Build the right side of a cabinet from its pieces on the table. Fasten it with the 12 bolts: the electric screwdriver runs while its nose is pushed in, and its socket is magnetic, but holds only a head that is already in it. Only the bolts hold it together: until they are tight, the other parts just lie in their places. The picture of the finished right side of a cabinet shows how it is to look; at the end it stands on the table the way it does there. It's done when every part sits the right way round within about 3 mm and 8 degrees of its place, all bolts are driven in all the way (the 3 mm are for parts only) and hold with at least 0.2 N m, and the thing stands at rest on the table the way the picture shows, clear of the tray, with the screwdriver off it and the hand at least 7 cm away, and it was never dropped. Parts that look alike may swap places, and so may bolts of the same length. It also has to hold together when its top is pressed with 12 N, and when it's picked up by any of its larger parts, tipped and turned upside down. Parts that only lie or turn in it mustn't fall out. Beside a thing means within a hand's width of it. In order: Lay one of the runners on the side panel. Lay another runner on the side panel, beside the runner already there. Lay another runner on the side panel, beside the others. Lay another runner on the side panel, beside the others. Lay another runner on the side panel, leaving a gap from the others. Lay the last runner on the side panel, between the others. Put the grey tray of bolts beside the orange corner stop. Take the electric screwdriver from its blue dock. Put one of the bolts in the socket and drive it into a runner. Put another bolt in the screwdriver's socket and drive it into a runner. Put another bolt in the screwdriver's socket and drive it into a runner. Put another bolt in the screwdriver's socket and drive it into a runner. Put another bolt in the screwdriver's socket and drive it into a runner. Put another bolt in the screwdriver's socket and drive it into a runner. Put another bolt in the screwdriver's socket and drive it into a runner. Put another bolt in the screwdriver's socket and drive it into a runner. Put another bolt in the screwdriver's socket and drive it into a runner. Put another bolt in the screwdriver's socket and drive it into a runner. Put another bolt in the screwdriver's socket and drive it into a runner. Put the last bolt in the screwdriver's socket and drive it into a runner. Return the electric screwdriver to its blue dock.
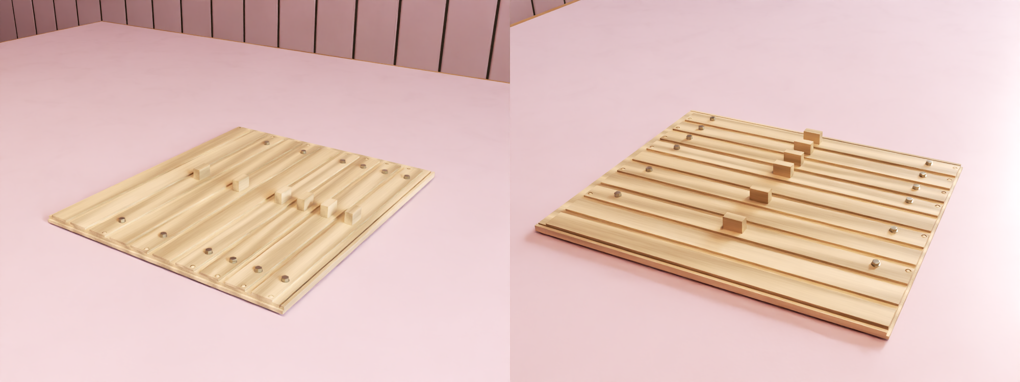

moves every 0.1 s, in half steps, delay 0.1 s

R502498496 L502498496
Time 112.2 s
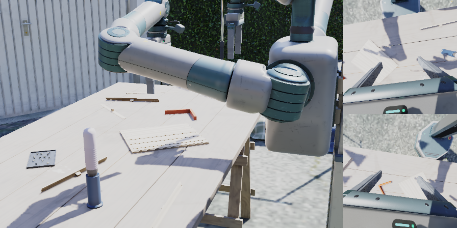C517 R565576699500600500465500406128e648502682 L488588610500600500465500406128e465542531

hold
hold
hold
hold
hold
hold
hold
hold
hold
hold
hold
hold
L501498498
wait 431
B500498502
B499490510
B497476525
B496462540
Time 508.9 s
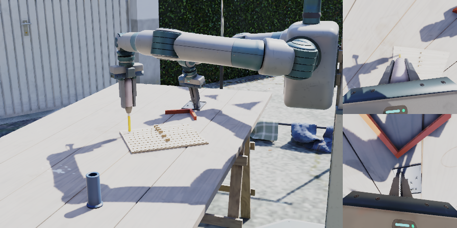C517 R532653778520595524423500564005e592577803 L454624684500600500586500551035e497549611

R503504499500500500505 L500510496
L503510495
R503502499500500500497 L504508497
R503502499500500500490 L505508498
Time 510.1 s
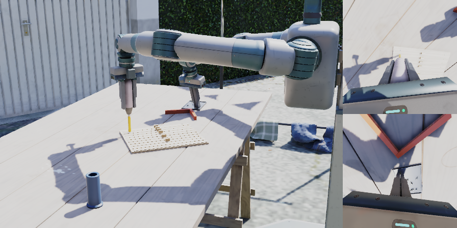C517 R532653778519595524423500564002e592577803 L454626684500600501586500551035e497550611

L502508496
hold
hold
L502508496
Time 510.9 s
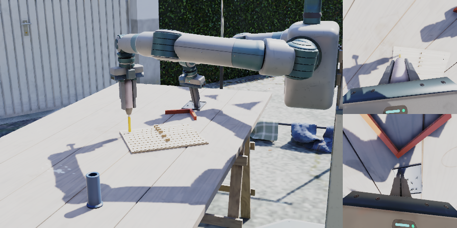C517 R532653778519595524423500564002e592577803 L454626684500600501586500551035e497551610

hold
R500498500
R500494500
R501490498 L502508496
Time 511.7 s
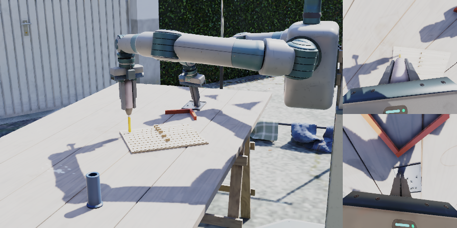C517 R532651778519595524423499564002e592576803 L454626684500600501586500551035e497551610

R499492497
hold
hold
hold
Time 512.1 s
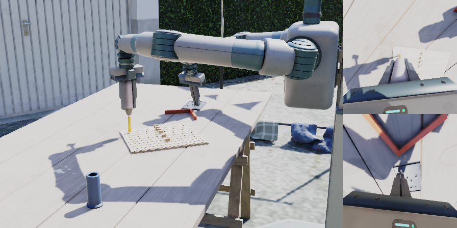C517 R532650778519595524423500564002e592575803 L454626684500600501586500551035e497551610

hold
hold
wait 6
R501496498
R501490498 L502504496
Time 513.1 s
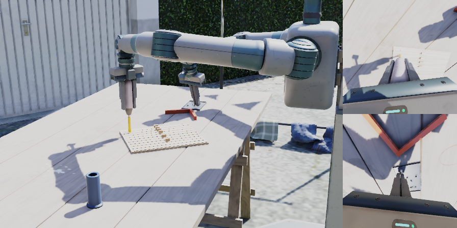C517 R532650778519595524423499564002e592575803 L454626684500600501586500551035e497551610

R501482498 L502502496
R503474490491496496500 L507500499497500505500
R504470482481490493500 L514500503494500513500
R511474465462480488500 L526500506488500525500
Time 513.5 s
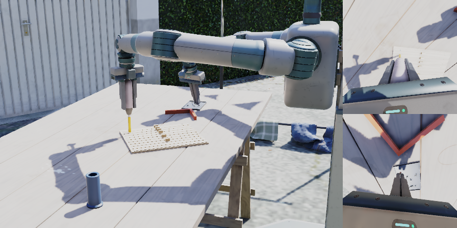C517 R532647777520595522422502563002e592575803 L455626684499600500586501551035e497550610

R515482452445472486500 L535502511483500534500
R520488438428464487500 L540506513480500539500e511462537
R520492432420460489500 L539508515480500541500
R520492427416460494500 L538510514480500539500
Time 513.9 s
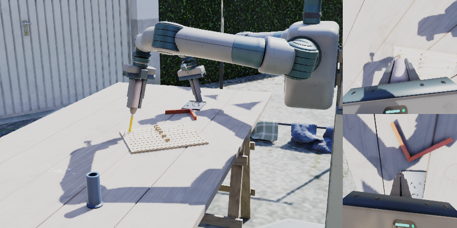C517 R534644769527596495414526544002e595575804 L460626687478597491583524550035e498545612

R519490425413462499500 L537512512482500536500
R517490426411464505500 L529506510488500525500
R514488427410466511500 L523496507493500514500
R516488428411470518500e515566492 L529480510496500503500
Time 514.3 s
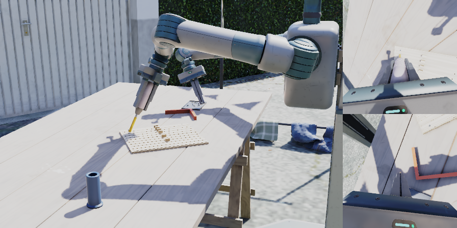C517 R537643757533583455408540506002e598583805 L465628689458589481576546546035e500540621

R515486429411474523500 L539464515499500497500
R516484432412480528500 L564456529504500493500
R515482434416486530500 L586452543506500487500
R518484433429490527500 L605456550508500484500
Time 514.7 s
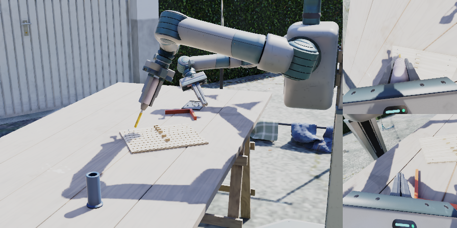C517 R540641746534555424406522475002e601594803 L472623693460590481577544546035e502537624

R519486431444494523500 L616460555510500480500
R520490432463496515500 L620462555510500480500
R520492436480498508500 L624460557511500479500e518484540
R518496451 L626458556509500478500
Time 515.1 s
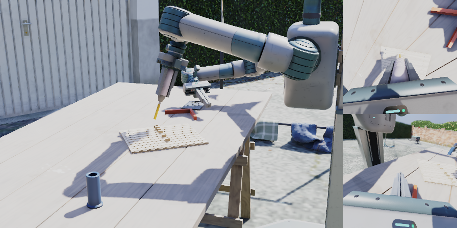C517 R543639735531533411406501467002e606606801 L491617703470594486581533548035e504534629

R513498464 L627458554511500479500
R509498478 L628462552511500479500
R504498487 L628462552510500480500
L627462554508500479500
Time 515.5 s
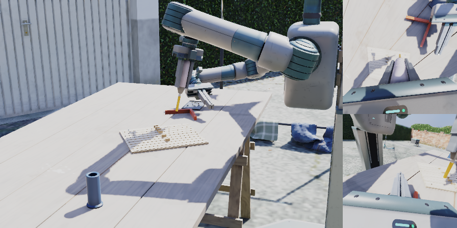C517 R545639729531531410406500467002e608608801 L512611713481598492584521550035e507531635

L625462558511500479500
L621462558511500479500
L616462555510500480500
L599468544508500484500
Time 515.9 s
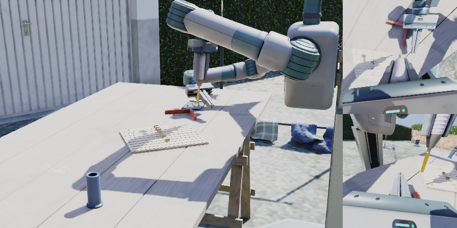C517 R545639729531531410406500467002e608608801 L533605723493600497586508551035e511529643

L576480531506500487500
L546492516
L521502506
L506504501
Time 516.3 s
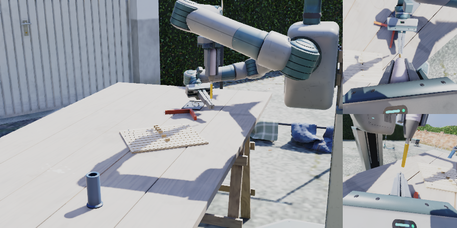C517 R545639729531531410406500467002e608608801 L545602728499600500586500551035e514529649

L501504498
hold
L502498496
R502498496
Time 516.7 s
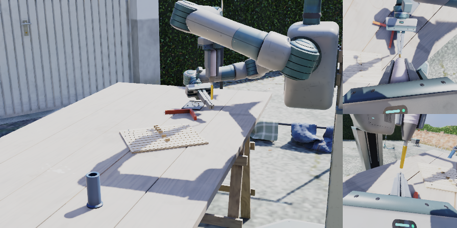C517 R545639729531531410406500467002e608608801 L545603729500600500586500551035e514530650

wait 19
L502498496
R502498501 L502506496
R501496503 L502514496
L501518498
R501496503 L501516498
